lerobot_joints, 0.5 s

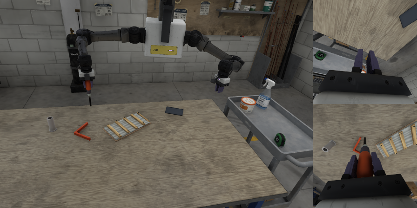R joints 67 84 -78 105 85 -80 4, 415 -520 308, 0 -1 -100, -29 96 -1, 35. L joints 41 61 -37 115 73 -106 158, 447 370 334, 0 0 -100, -88 -47 0, 14. Torso joints 465. Base. Camera 1647 -128 969, -84 5 -54, 2 100 6
{"right_j1.pos": 66.8, "right_j2.pos": 84.3, "right_j3.pos": -78.2, "right_j4.pos": 104.8, "right_j5.pos": 84.6, "right_j6.pos": -79.8, "right_j7.pos": 4.1, "right_grip.pos": 37, "left_j1.pos": 40.6, "left_j2.pos": 60.9, "left_j3.pos": -36.6, "left_j4.pos": 114.6, "left_j5.pos": 73.0, "left_j6.pos": -105.9, "left_j7.pos": 158.4, "left_grip.pos": 15, "t1.pos": 465.0, "forward.pos": 0.0, "left.pos": 0.0, "turn_left.pos": 0.0}

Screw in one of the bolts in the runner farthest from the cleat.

{"right_j1.pos": 71.5, "right_j2.pos": 69.7, "right_j3.pos": -86.8, "right_j4.pos": 101.4, "right_j5.pos": 80.5, "right_j6.pos": -77.3, "right_j7.pos": -2.9, "right_grip.pos": 0, "left_j1.pos": 41.1, "left_j2.pos": 60.9, "left_j3.pos": -36.4, "left_j4.pos": 114.7, "left_j5.pos": 73.5, "left_j6.pos": -106.4, "left_j7.pos": 158.5, "left_grip.pos": 15, "t1.pos": 460.3, "forward.pos": 0.2, "left.pos": 0.0, "turn_left.pos": 0.0}
